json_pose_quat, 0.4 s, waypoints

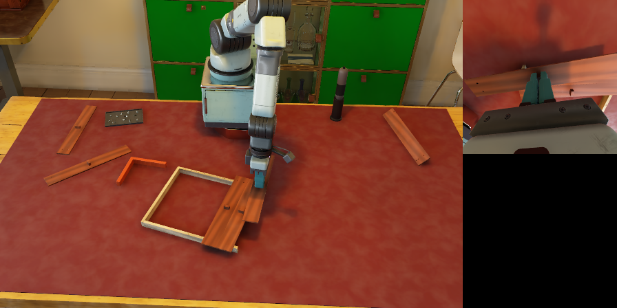R 413 83 84, 0 0 -100, 99 -17 0, 7. Camera 1525 58 1129, -77 -4 -64, -5 100 -1
{"arm": {"position": [0.413, 0.083, 0.084], "rotation": [0.001, 0.765, 0.644, 0.001], "gripper": 0.007}}

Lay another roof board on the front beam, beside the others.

{"arm": {"position": [0.451, -0.032, 0.079], "rotation": [0.000, 0.800, 0.600, 0.000], "gripper": 0.000}}
